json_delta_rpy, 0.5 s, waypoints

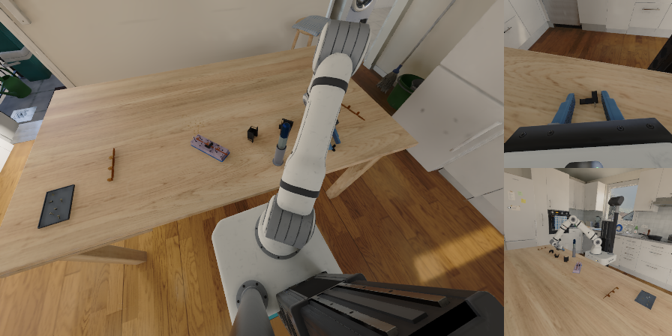R 320 -394 778, -75 -24 -61, -30 95 0, 46. Base. Camera -13 126 1397, 48 -18 -86, -35 -94 0

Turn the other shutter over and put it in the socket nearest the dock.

{"arm": {"position": {"x": 0.0, "y": 0.1, "z": 0.1}, "rotation": {"roll": 0.5, "pitch": -0.2, "yaw": 0.5}, "grip": 0.36}, "base": {"forward": 0.5, "left": 0.0, "turn_left": 0.0}}
